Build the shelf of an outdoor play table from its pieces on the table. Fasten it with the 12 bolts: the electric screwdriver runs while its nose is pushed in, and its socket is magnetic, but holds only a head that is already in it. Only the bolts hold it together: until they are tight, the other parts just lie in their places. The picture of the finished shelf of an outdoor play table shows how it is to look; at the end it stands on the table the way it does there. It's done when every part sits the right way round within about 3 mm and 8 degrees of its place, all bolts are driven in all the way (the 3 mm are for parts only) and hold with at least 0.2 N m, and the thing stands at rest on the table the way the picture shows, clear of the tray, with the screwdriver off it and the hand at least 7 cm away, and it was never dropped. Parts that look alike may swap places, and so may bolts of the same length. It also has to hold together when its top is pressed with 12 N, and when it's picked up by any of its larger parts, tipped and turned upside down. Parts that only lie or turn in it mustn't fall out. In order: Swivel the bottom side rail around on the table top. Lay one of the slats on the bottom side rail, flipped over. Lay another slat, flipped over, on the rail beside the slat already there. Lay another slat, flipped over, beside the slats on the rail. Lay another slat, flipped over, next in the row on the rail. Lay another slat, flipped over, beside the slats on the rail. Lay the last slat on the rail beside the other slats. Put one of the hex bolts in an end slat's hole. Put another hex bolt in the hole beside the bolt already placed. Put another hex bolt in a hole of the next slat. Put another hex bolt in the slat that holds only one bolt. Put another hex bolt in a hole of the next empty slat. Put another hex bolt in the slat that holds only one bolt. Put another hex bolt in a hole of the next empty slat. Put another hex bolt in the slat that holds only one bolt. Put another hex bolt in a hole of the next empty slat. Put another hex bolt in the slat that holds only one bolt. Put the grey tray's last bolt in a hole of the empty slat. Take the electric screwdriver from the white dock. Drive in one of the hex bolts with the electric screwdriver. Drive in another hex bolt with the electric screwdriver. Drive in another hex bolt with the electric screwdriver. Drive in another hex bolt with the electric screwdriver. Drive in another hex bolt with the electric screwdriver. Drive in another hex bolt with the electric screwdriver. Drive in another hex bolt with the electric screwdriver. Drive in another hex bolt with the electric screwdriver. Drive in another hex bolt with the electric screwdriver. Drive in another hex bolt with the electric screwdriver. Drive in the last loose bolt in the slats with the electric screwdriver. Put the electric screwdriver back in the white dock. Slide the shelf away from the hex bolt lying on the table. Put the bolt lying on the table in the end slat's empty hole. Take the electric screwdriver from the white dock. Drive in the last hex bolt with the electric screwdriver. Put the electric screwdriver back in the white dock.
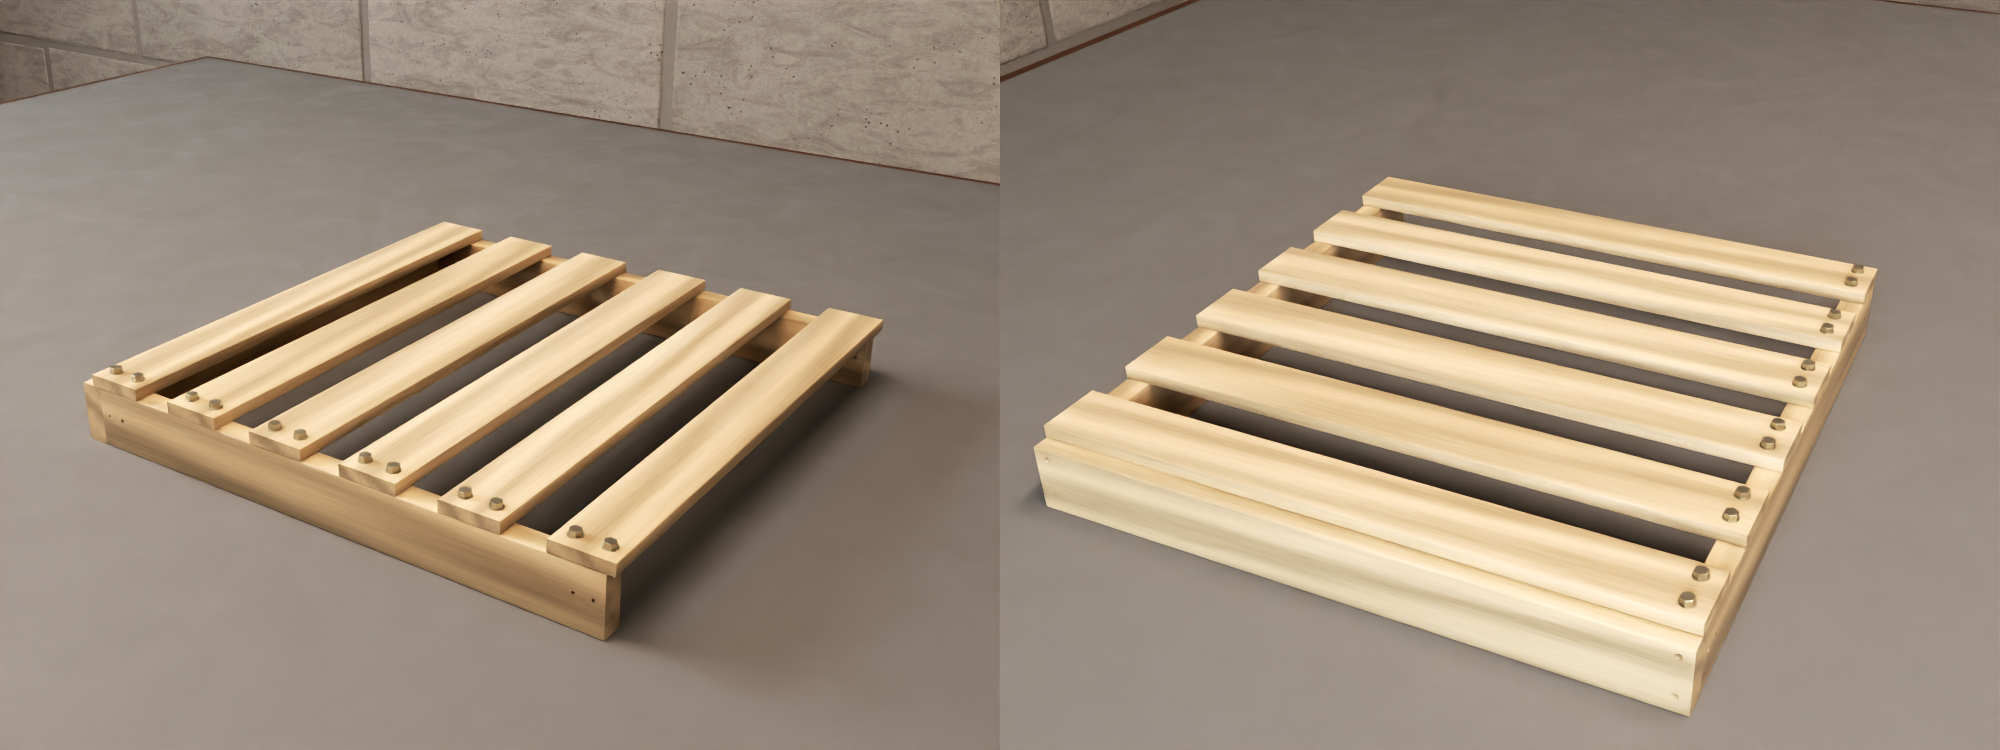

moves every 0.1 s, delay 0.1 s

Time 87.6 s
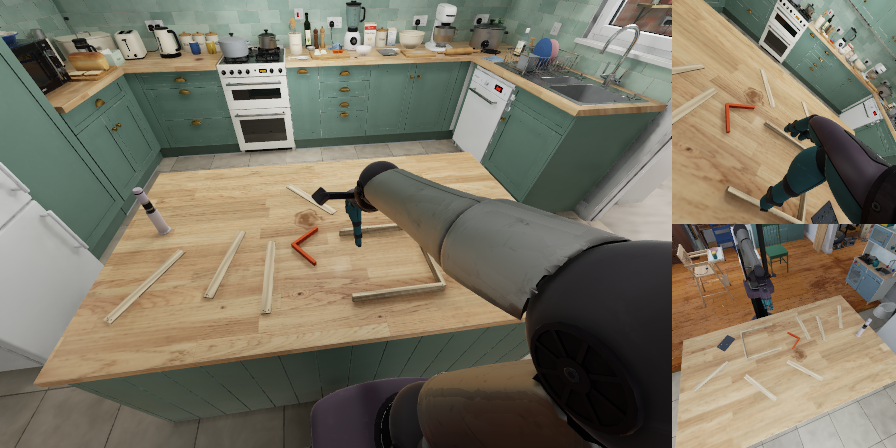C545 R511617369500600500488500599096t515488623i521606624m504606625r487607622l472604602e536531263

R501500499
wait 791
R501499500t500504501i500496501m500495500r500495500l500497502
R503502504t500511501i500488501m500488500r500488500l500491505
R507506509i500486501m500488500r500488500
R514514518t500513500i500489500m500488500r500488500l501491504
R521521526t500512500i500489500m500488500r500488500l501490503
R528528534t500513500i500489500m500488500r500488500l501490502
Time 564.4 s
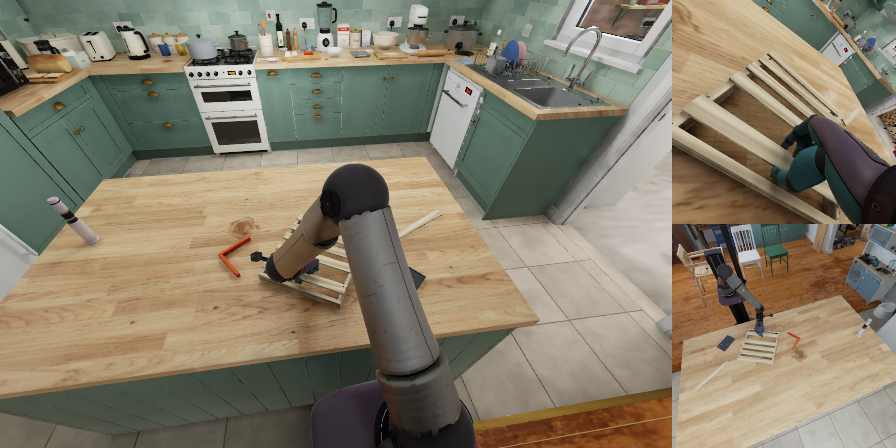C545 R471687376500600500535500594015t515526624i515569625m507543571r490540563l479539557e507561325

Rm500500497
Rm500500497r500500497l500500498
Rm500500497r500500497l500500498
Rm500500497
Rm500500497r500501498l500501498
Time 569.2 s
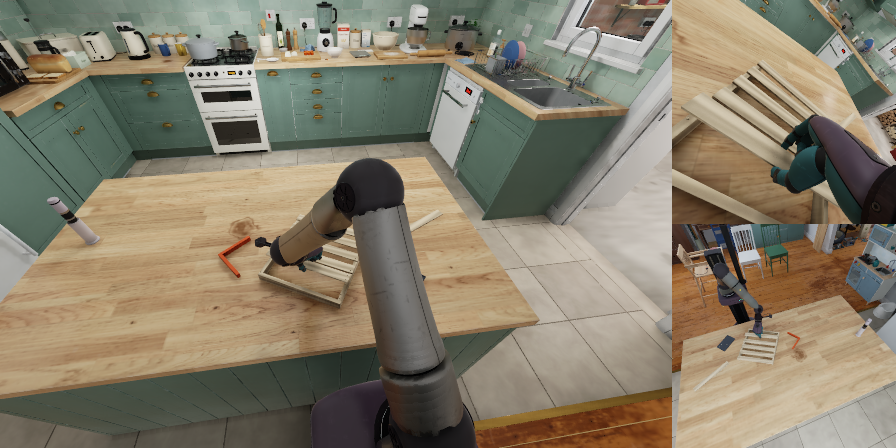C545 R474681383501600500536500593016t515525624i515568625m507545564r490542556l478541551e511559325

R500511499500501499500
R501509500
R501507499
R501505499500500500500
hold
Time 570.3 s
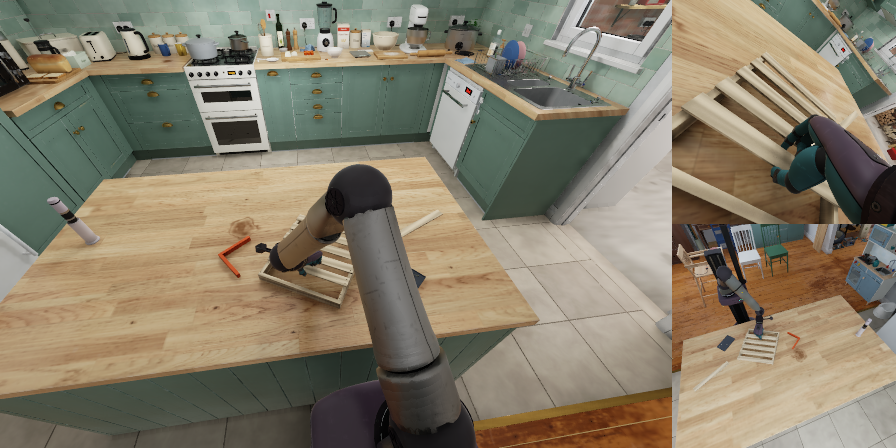C545 R474687383503600500537499593016t515525624i515568625m507545564r490542556l478541551e508563328

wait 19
R501500500500499500500
hold
R501501500
R501501500
R501500501
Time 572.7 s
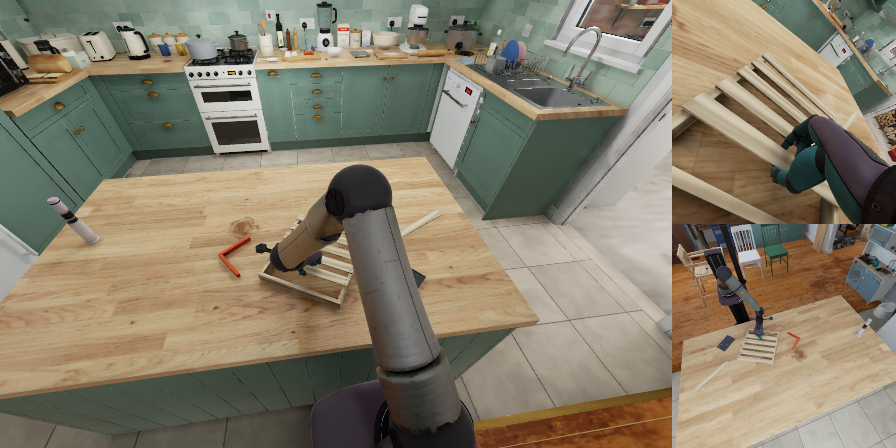C545 R474687383503600500536499593016t515525624i515568625m507545564r490542556l478541551e508564328

hold
R502500501
R502500500
R502500499i501493499
R502499498
R501499497
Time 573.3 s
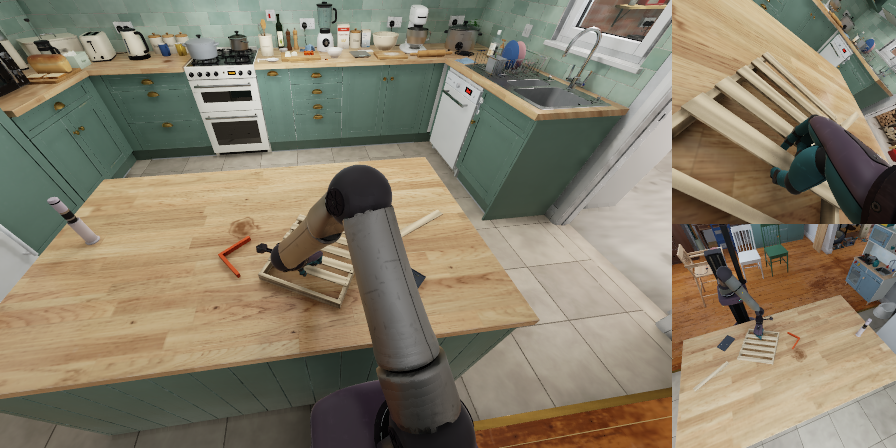C545 R477685384503600500537499593016t515525624i515568625m507545564r490542556l478541551e510561329

R500499497
R499499497
Rt500508499i501492498
hold
R500499500
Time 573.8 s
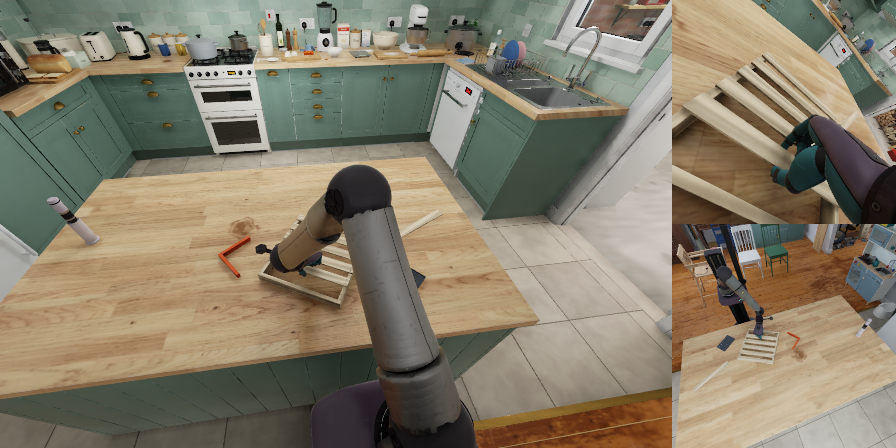C545 R474687383503600500536499593016t515526624i515569626m507545564r490542556l478541551e508563328

hold
R501500501
R502499500
hold
hold
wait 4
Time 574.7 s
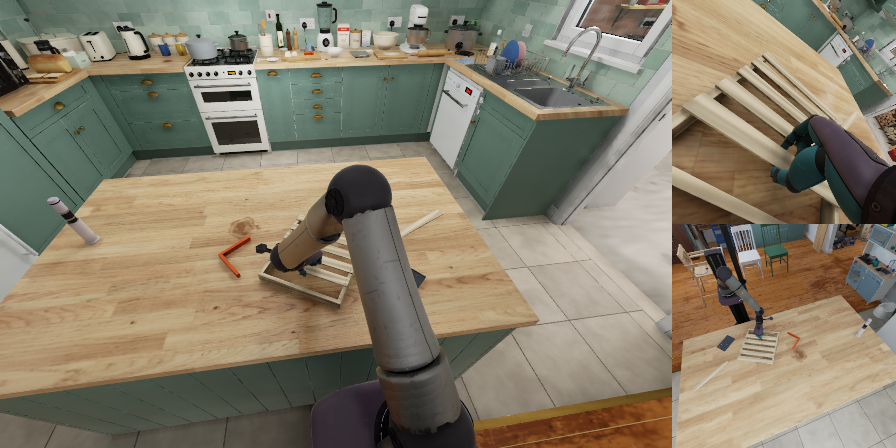C545 R474687383503600500536499593017t515525625i515569626m507545564r490542556l478541551e508563328

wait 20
Rt500506499i501493499
Rt500502500i500497500
Rt500499500i500501500
Rt500497500i500503500
Rt500495500i500505500
Rt500495500i500505500m500499504r500499504l500498502
Ri500503500m500500506l500498505
Rm500500506r500497504l501498505
Rm500500506r500499505l500500502
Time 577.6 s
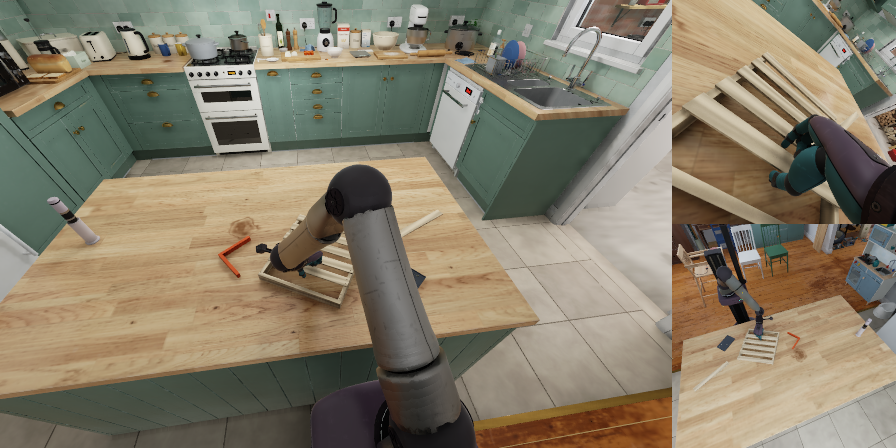C545 R474687383503600500536499593025t515519625i515575626m507544568r490541560l478539555e508563328

Rm500499505l500500502
Rr500501503l500500502
Rr500500502
Rt500501500r500500502l501500502
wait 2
Rl500500501
hold
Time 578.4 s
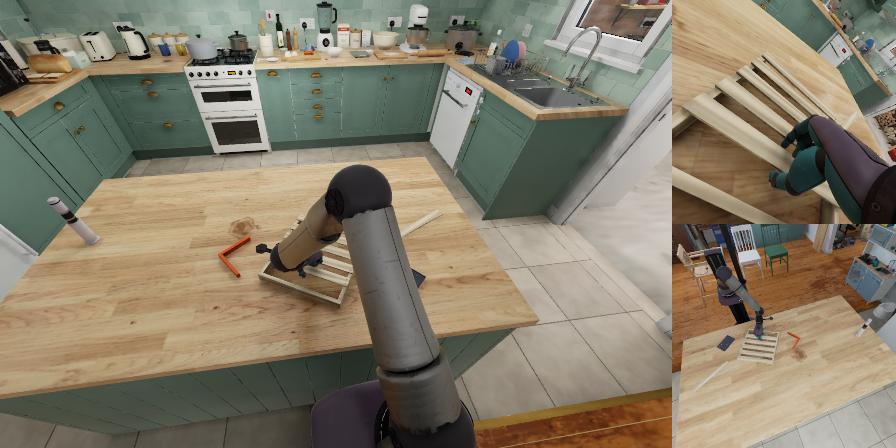C545 R474687383503600500536499593024t515520625i515575626m507543574r490540566l479539560e508563328

hold
R501496499
R501491499
R501484499
R501479499
R500476499e511489493
R500478499
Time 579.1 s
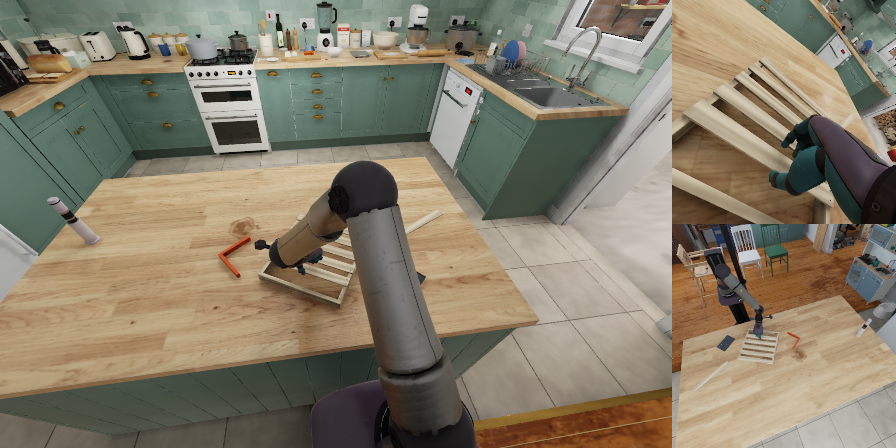C545 R474681383503600500536499593024t515520625i515575626m507543574r490540566l479539560e511559325

R501483500
R501489500
R501494499
hold
hold
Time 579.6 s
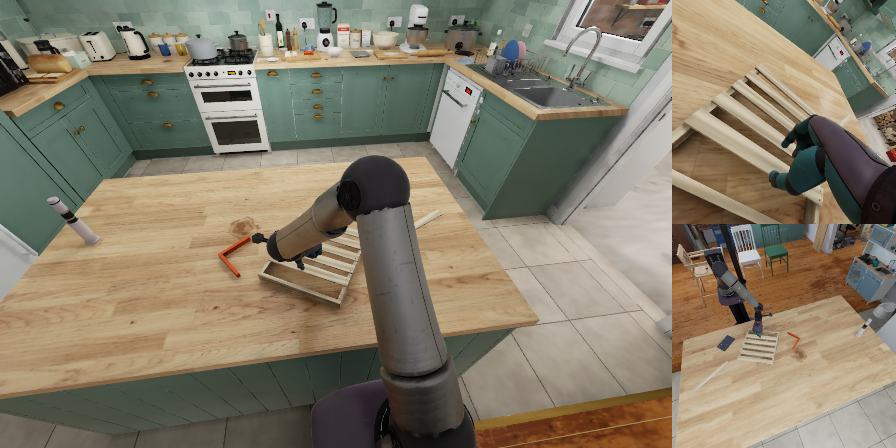C545 R474676383503600500536499593024t515520625i515575626m507543574r490540566l479539560e513557324

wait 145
B500494500
B500482500
B501468500
B502455499
B502445499
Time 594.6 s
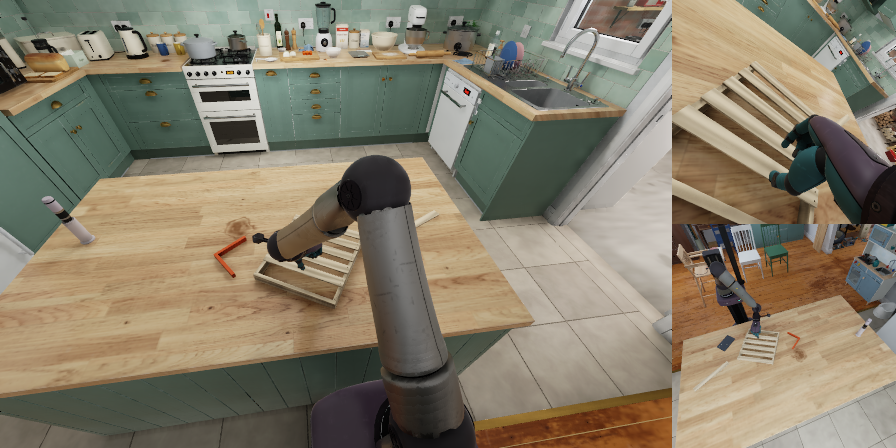C545 R484676383503600500535499594024t515520625i515575626m507543574r490540566l479539560e526556325

R501499500 B501440500
B501440500
B501443500
B502450499
B501461499
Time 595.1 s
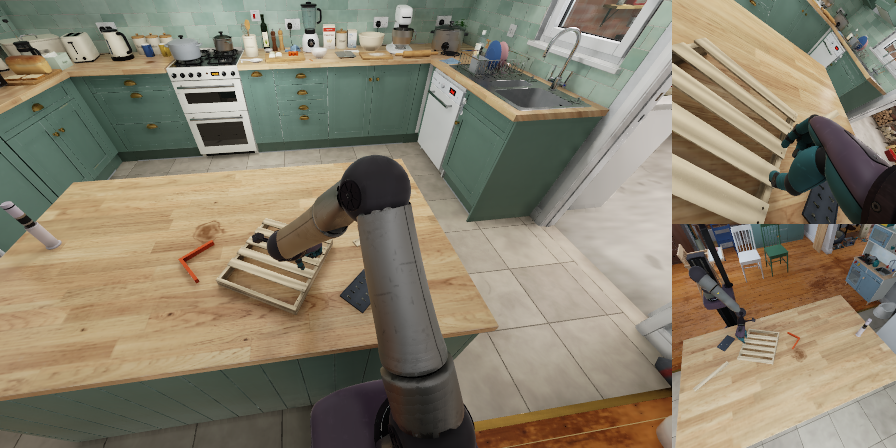C544 R476673384503600500537499593024t515520625i515575626m507543574r490540566l479539560e514554324

B501474500
B500489500
hold
hold
hold
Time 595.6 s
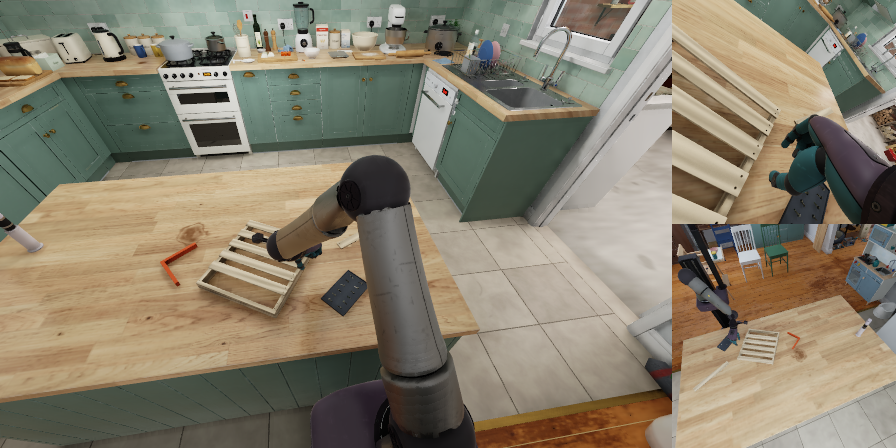C545 R475674382503600500536499593024t515520625i515575626m507543574r490540566l479539560e514555322

hold
hold
hold
hold
hold
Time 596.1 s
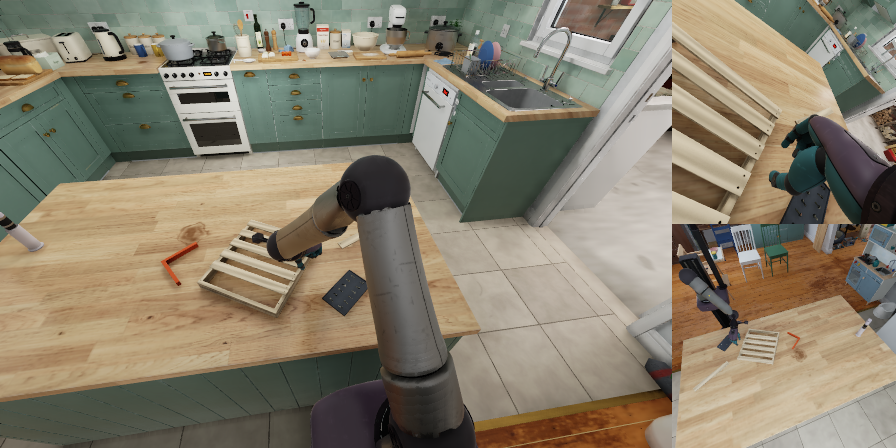C545 R474675383503600500535499594024t515520625i515575626m507543574r490540566l479539560e514556325

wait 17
Rt500496500i500504500
Rt500487501i500515501
Rt500476500i500524500
Rt500474498i500525497
Rt500481497
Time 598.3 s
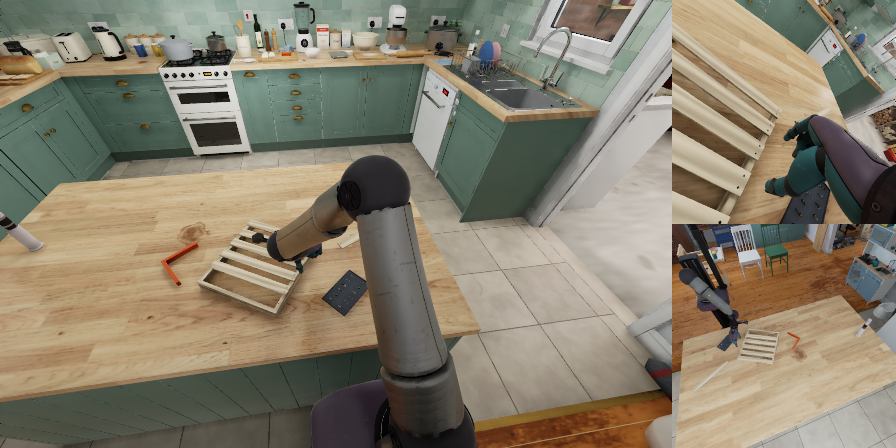C545 R474675383503600500535499594052t515502626i515595627m507543574r490540566l479539560e514556325

hold
hold
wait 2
R502499500t500510501i500495500
R506499503500498500500t500516500i500489500
R511499509500495500500t500516497
